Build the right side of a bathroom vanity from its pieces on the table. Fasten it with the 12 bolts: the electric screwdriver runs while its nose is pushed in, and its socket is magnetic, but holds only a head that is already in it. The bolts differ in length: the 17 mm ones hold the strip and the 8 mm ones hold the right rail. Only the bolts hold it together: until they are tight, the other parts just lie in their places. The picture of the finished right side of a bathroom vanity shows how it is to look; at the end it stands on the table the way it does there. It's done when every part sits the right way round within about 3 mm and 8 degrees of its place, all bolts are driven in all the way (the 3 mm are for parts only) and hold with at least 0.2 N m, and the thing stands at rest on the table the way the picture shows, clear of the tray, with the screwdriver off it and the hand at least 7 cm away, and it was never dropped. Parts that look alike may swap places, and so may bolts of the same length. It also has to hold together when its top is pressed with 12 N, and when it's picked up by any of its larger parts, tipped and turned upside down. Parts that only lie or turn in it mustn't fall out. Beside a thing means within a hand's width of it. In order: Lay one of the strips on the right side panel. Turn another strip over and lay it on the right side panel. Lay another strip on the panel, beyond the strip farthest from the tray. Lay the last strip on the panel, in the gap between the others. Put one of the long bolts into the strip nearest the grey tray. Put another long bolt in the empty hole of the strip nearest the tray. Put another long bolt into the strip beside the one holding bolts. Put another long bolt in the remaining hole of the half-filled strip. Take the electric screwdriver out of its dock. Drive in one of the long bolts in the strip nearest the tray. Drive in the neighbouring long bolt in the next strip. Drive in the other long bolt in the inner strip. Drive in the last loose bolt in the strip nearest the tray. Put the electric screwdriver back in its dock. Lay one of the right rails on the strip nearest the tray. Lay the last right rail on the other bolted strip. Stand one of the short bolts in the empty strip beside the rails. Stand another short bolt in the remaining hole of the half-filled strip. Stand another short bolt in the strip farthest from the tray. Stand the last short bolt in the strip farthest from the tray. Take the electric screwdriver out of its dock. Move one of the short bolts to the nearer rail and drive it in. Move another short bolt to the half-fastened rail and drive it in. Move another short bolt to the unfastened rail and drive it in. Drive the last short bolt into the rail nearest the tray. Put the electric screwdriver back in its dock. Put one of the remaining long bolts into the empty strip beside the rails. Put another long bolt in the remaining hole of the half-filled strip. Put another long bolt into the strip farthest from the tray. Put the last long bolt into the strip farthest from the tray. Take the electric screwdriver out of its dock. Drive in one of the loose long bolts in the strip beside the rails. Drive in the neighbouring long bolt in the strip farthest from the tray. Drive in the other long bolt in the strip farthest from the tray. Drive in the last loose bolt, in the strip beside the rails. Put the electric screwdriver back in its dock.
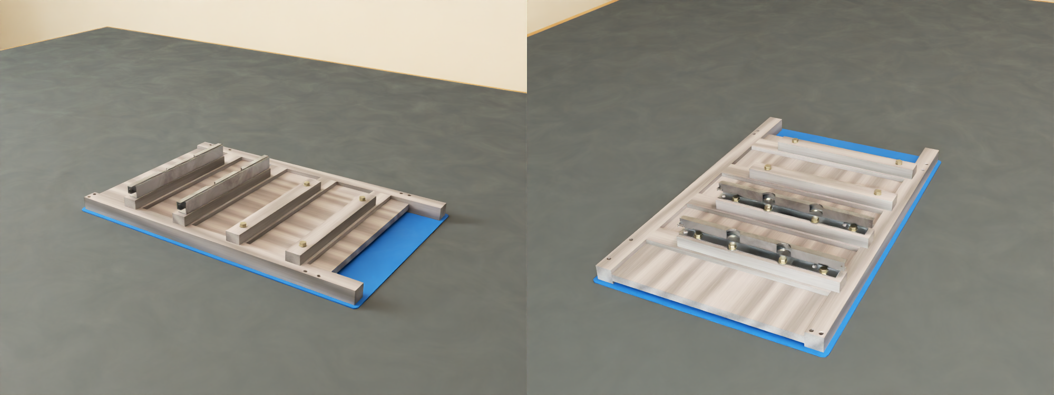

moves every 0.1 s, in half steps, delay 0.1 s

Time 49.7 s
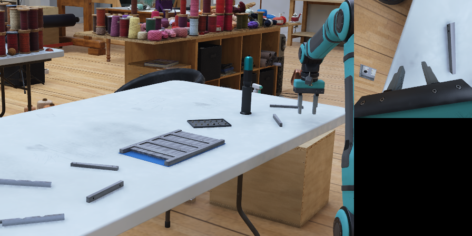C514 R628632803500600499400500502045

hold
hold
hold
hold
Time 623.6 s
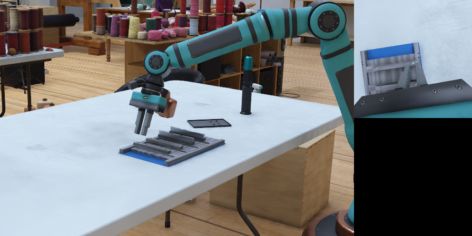C514 R472628702478593470416498554015

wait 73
R504488503
R507472505500496500500
R517456519502490500505
R534450541502478498500
R555448565505466497500
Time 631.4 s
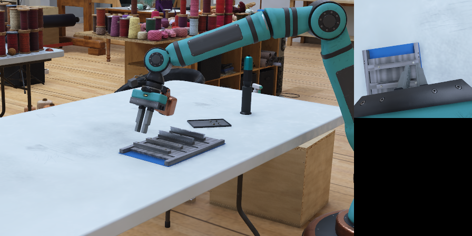C514 R473625703478593470415497553016

R572450585507454497500
R583450595507446497500
R588452602508444497500
R588452606508442497503
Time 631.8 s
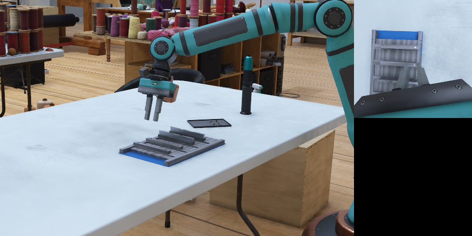C514 R482618714486594468406497533020

R589454608510442497500
R589454608510442497500
R591452608510442497500
R591452608510442497504
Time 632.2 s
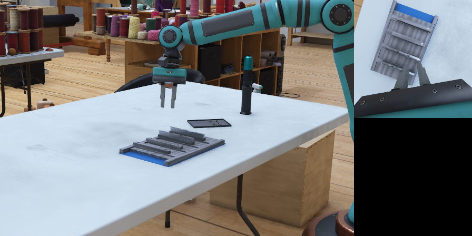C514 R495611731497595470400497503023

R591452610510442499500
R591450610510444499500
R591452610510444501500
R589450608510442501504
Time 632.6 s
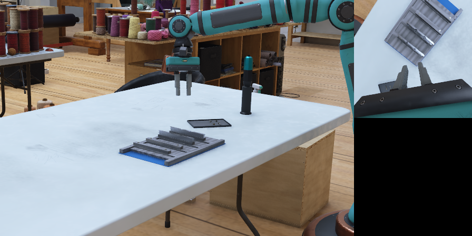C514 R508604748505597475404498472027

R587452608510442503500
R587452608510442503503
R587452608507442505500
R587454608507442505500
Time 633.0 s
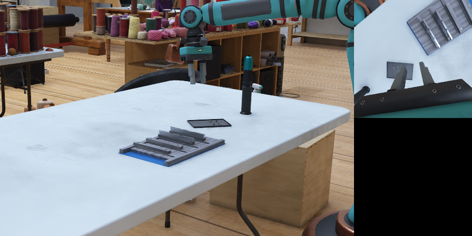C514 R521596765510598482417498444034

R587454610507442505500
R587456610507442507506
R587456610507442507500
R587458610507442507504
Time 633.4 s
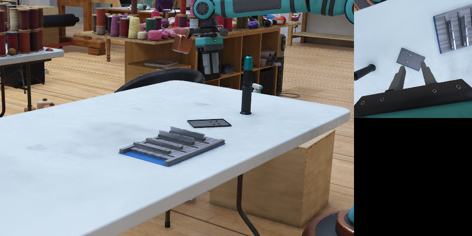C514 R534590782511599488439497421040

R585458610507442507500
R585460610505442509505
R585460610505442509500
R585464612505442509505
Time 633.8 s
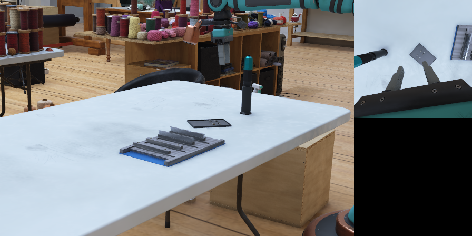C514 R547583799509599494467497406049

R583466611505442509500
R583468609503442508506
R583470607503442508500
R579474596503446508503
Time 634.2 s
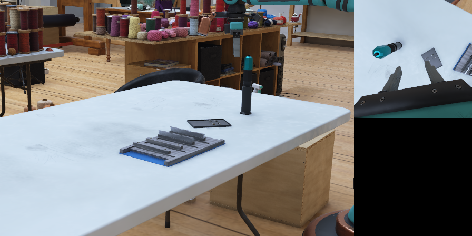C514 R560578816505600497498497400060

R567478583503454507500
R552482562503464505500
R534486543502476502500
R521492525
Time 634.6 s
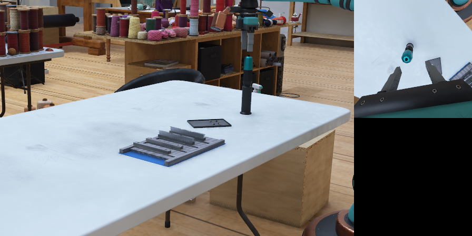C514 R570575830501600498524498403063

R510494512500494500500
R504496503500498500504
hold
R500498498500500500497
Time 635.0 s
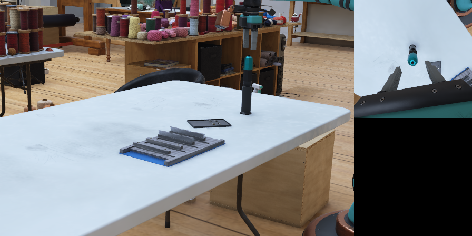C514 R573574834501600498530498405067

hold
hold
hold
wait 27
R502500498500500500503
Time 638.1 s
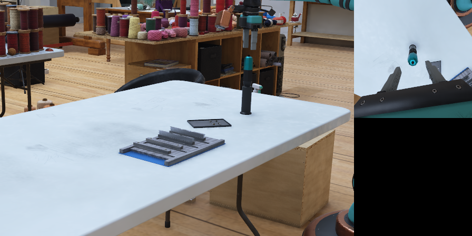C514 R573574834501600498530498405064

R502510498
R500524498500500500490
R500540498
R500554498498502500496
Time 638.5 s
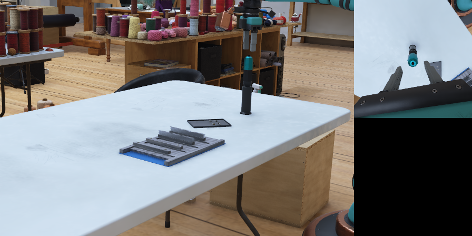C514 R573576834501600498530498405057

R500564500
R500568500
R500570498
R501568496500500500496
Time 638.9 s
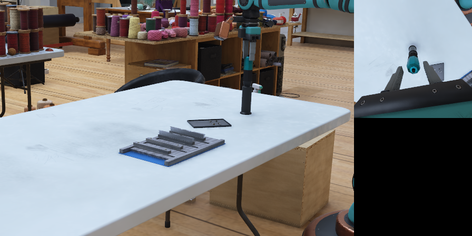C514 R572586834501600497529497404053

R501564496
R502556498
R502542498
R502528498
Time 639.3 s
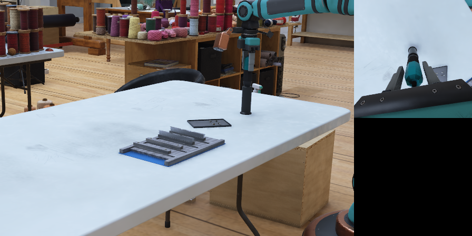C514 R572597834501600497529497404049

hold
R501506496
hold
R500498498500500500460
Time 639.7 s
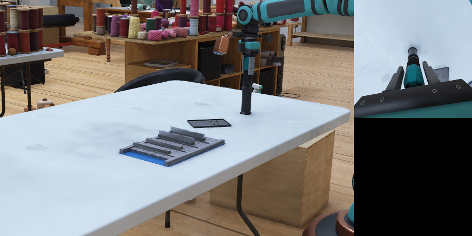C514 R572600834501600497529497404049

R500498498500500500460
R500498498500500500462
hold
hold
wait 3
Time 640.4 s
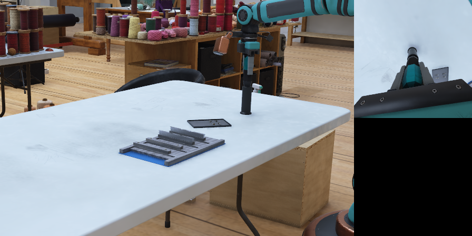C514 R572600834501600497529497404034

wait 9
R500492500
R500478500
R502458500
R502432498
R503412496
R503400496
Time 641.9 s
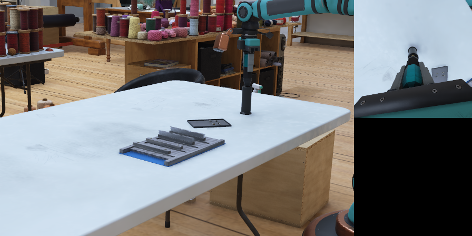C514 R572595834501600497529497404034

R502396498
R502394498
R497396492
R485402478500496500500
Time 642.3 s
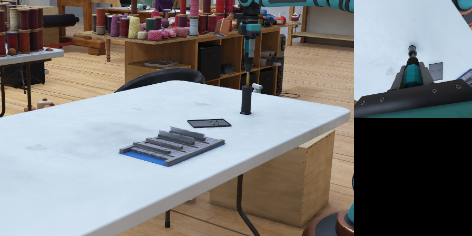C514 R573580834501600497529497404034

R466422455500494500500
R446454427502490500500
R429484405502486500500
R421500393500484500500
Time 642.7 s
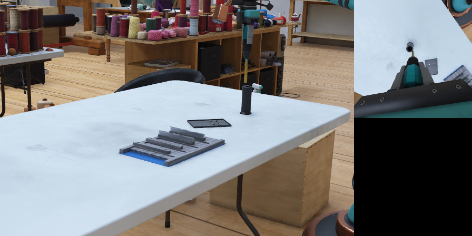C514 R568568829501600497532497405034

R417508389500484502500
R416510387498484502500
R416512387500484502500
R418512387500484502500
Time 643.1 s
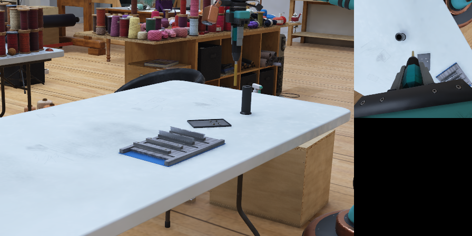C514 R556569812501600498540498408034

R417512389500484500500
R415510388500484502500
R413512388498484502500
R413512388498482502500
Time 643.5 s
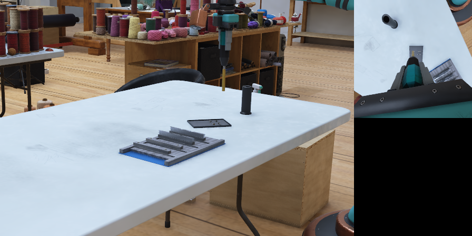C514 R543571795502600499547498412033

R415512388498482500500
R415512388500482500500
R414512386500484500500
R414510386500484502500
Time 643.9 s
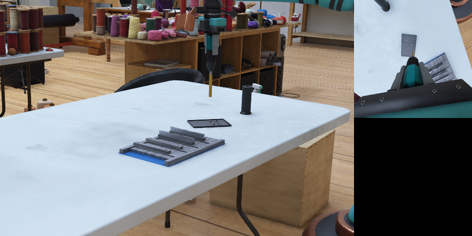C514 R530573778502600499556498417033

R416508387500484502500
R417510389500484502500
R417512389498484502500
R417512389498484502500
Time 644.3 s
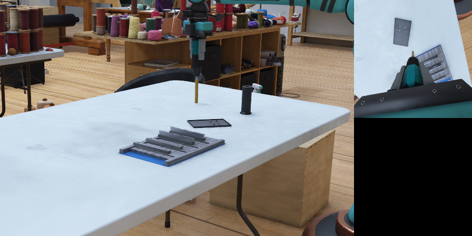C514 R517575760502600500563499422033

R415514388498484500500
R416512387500484500500
R416512387500484500500
R418510387500484502500
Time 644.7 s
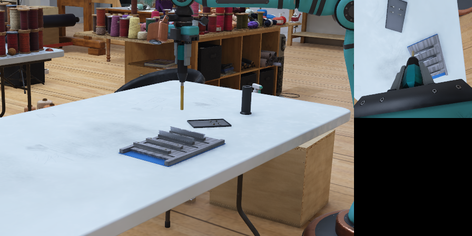C514 R503578743502600500569499428033

R417510389500482502500
R417512391500482502500
R422518400500484500500
R434530413498488500500
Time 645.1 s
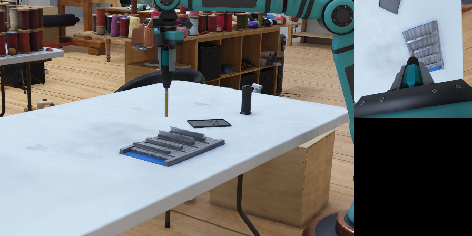C514 R490580725501600500576499434033

R453542436498492500500
R473550462
R488546482
R499534496500498502500
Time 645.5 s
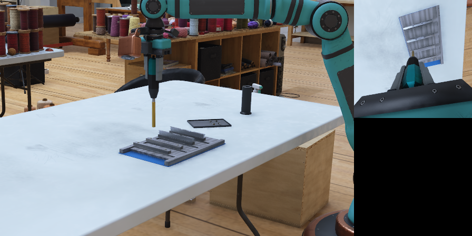C514 R481586714502600500579499439033

R502522500
R502510500
hold
hold
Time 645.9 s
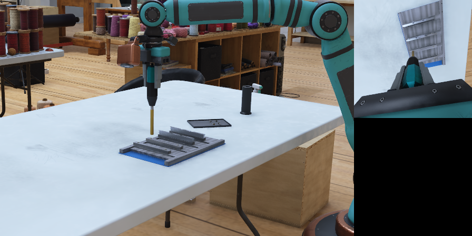C514 R481591713501600500580499439033

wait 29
R502496500
R500500500
R500504500
R498506500
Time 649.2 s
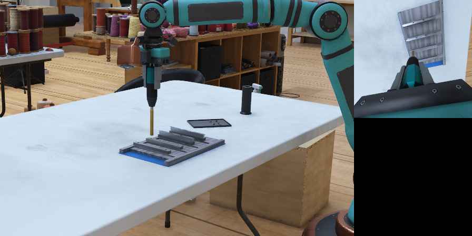C514 R481592713501600500580499439033

R498506500
R500504500
R500504500
R502502500
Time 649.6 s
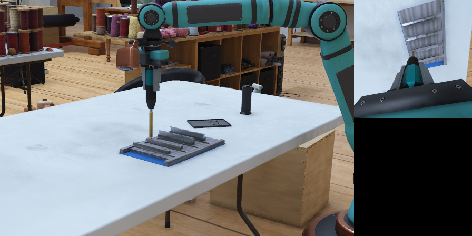C514 R480594713501600500580499439033

R502502500
hold
R502502500
R502504502
hold
R504504501
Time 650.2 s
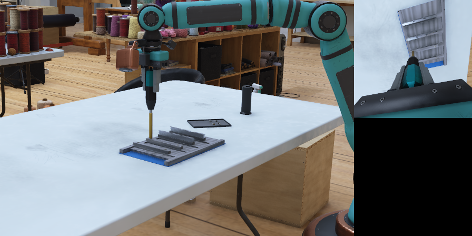C514 R480594713501600500580499439033

hold
hold
R504502501
hold
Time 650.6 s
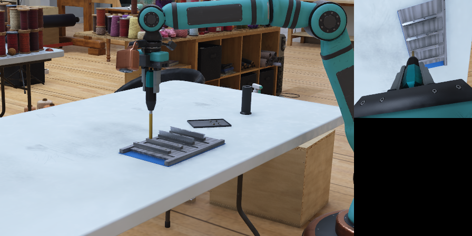C514 R480595713501600500580499439033

R502502500
R502500500
R502498500
R502494500
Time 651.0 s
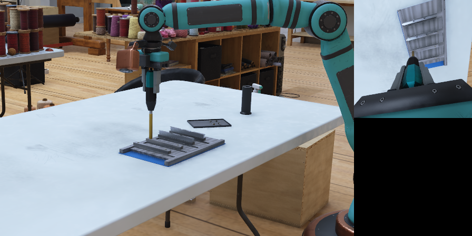C514 R480595713501600500580499439034

hold
hold
hold
hold
hold
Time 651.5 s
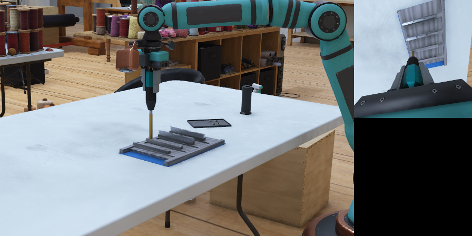C514 R480595713501600500580499439033

hold
hold
hold
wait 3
R502496502
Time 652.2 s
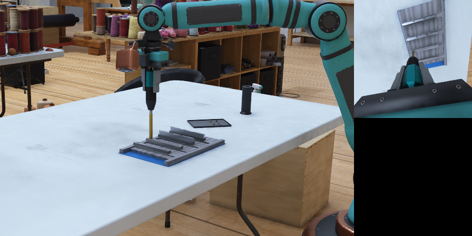C514 R480595713501600500580499439033

R502492502
R502484502
R504468501
R508456501
